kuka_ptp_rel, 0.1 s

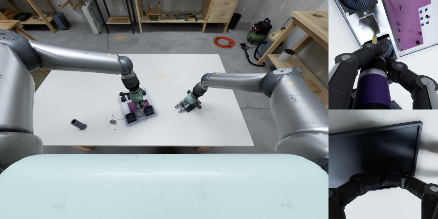R joints 77 31 -116 75 -43 -2 12, 596 -183 8, 14 17 -98, -56 82 7, 0, tips 0 -10 128, 23 93 137, 0 5 130, -23 96 135. L joints 97 30 -121 102 -59 -2 -20, 523 154 135, 7 -4 -100, 100 0 7, 24, tips 0 9 144, 23 -2 147, 0 -33 146, -23 10 140. Torso joints 800. Base. Head 0 60. Camera 123 -1 750, 49 0 -87, 0 -100 0

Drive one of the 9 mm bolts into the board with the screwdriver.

R: PTP_REL {A1 0.24, A2 0.33, A3 0.61, A4 0.56, A5 -0.89, A6 -0.43, A7 1.77}
R: GRIP(0.5)
R: SET_index({index_x 0.0, index_y -2.2, index_z 1.5})
R: SET_ring({ring_x 0.0, ring_y -1.3, ring_z 0.6})
L: PTP_REL {A1 0.01, A2 -0.02, A3 0.05, A4 0.19, A5 -0.06, A6 -0.08, A7 0.19}
L: GRIP(9.2)
